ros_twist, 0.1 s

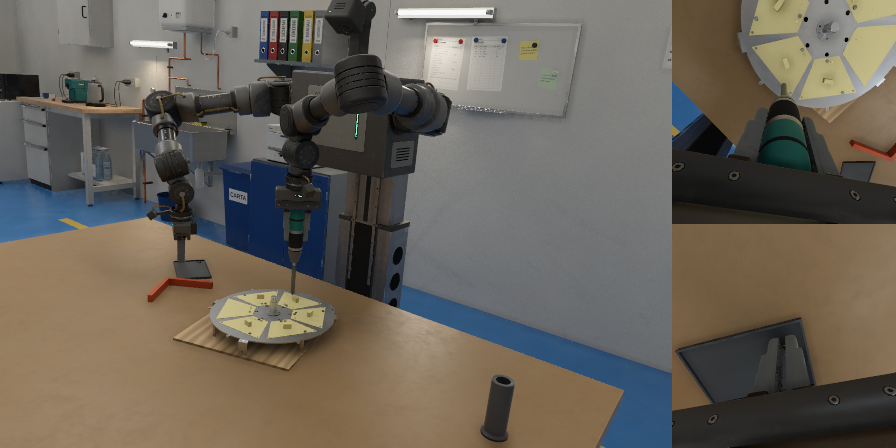R 399 -346 785, 0 0 -100, -55 -84 0, 6. L 380 93 959, 1 1 -100, 70 -71 0, 36. Base. Camera 1362 953 1353, -77 -58 -26, -61 79 7

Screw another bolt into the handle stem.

right_twist: {linear: {x: 0.002, y: 0.002, z: -0.036}, angular: {x: 0.00, y: 0.00, z: 0.00}}
right_gripper: {position: 0.000}
left_twist: {linear: {x: 0.000, y: -0.001, z: -0.004}, angular: {x: 0.00, y: 0.00, z: 0.00}}
left_gripper: {position: 0.000}
cmd_vel: {linear: {x: 0.000, y: 0.000}, angular: {z: 0.00}}
